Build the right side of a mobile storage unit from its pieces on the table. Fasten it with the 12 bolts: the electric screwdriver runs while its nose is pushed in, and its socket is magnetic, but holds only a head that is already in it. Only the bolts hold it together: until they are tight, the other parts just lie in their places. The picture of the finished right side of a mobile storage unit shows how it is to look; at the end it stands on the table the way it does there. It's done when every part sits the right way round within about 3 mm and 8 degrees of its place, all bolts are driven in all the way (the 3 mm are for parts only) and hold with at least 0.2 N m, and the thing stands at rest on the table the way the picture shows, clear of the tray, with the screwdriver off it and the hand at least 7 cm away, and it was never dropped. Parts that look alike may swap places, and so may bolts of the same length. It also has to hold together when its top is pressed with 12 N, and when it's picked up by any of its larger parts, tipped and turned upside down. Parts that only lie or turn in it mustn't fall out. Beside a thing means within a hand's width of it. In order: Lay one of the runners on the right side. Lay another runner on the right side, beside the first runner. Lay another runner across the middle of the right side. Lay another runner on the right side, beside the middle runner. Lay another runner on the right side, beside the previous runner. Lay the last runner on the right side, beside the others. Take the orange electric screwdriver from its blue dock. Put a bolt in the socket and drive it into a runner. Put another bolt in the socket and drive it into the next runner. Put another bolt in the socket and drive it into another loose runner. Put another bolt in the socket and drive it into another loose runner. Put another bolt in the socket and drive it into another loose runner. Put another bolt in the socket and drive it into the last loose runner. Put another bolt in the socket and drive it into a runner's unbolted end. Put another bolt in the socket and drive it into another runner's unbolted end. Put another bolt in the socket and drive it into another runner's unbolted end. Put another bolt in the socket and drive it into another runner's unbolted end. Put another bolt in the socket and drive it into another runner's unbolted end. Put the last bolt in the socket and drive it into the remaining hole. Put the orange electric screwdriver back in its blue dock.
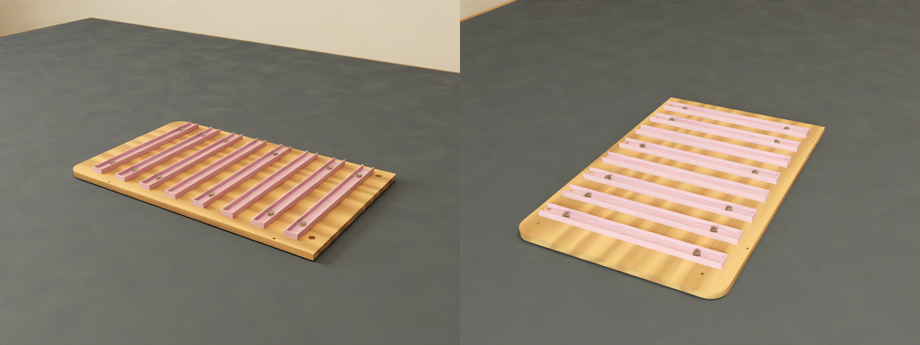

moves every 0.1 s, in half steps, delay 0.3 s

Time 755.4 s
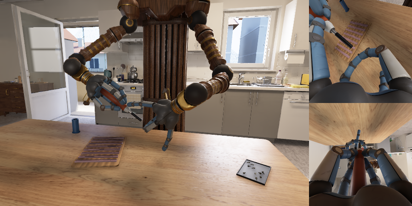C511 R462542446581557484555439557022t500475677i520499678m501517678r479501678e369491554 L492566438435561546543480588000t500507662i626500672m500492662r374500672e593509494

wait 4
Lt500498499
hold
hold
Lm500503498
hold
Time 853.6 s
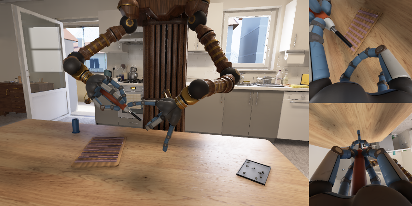C511 R462541446580558484557433548022t500475678i520498678m502517678r480504677e368489554 L492567438425564519523498597000t500507662i626500672m500492662r371500671e609513507

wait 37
Rt500529482
hold
hold
hold
hold
hold
hold
Rm500462470
hold
hold
L500496504t500499499i501500500m500503498r493500495
L493492505502502500500i503500498m500502499r492500494
L489488507504504498500i505500497r491500494
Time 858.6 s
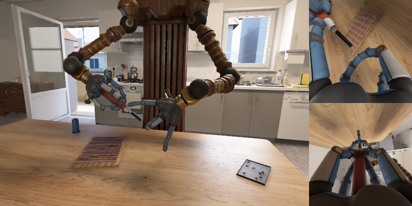C511 R462541446580558484557434548022t500475678i520498678m502517678r480504677e368489554 L492567438425564519523498597000t500507662i626500672m500492662r371500671e609513507

L485484507504506498500i507500496m500501499r492500494
L483482509506508499500t500499500i507500496r492500494
L485484509i506500496r495500496
L489488507502504500500i504500497m500501500r497500497
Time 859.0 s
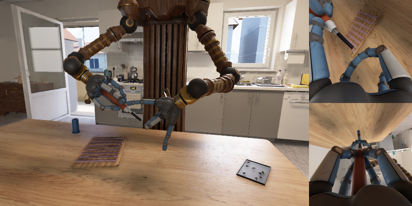C511 R462541446580558484557434548022t500475678i520498678m502517678r480504677e368489554 L491565439426564522525496597000t500507662i629500670m500492663r366500667e608512504

L496490504i504500497r498500498
L498494502r498500498
L498496504t500500499i503500498
L496494504i502500498r495500496
